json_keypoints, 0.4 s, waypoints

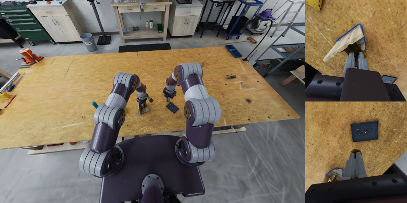R 492 -194 156, 2 -3 -100, -75 -67 0, 3. L 497 26 96, 0 0 -100, 68 -74 0, 11. Base. Camera 13 -8 888, 54 -5 -84, -10 -99 0
{"right": {"points": [489.5, -190.5, 276.0, 500.3, -186.1, 156.0, 483.3, -201.3, 156.1]}, "left": {"points": [496.9, 26.2, 215.7, 507.2, 14.7, 95.7, 486.0, 37.8, 95.8]}, "base": [0.0, 0.0, 0.000]}

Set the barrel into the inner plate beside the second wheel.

{"right": {"points": [489.5, -190.3, 276.2, 499.2, -186.9, 156.2, 484.3, -200.2, 156.3]}, "left": {"points": [496.8, 25.6, 210.3, 507.2, 14.2, 90.3, 485.9, 37.2, 90.4]}, "base": [0.1, 0.2, 0.000]}
